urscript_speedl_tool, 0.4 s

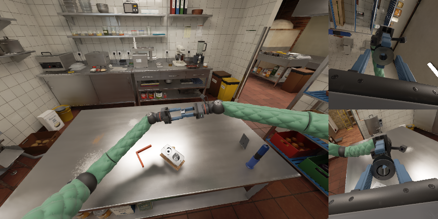R 124 431 567, -94 31 13, 13 0 99, 48. L 104 438 571, 94 -30 -13, -30 -95 4, 58. Camera 1533, 0 58 81, 100 0 0

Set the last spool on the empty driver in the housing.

speedl(in_tool([0.000, 0.000, 0.000, 0.00, 0.00, 0.00]), a=5) # right
rq_move(167) # right
speedl(in_tool([0.001, 0.000, 0.004, 0.00, 0.00, 0.00]), a=5) # left
rq_move(120) # left
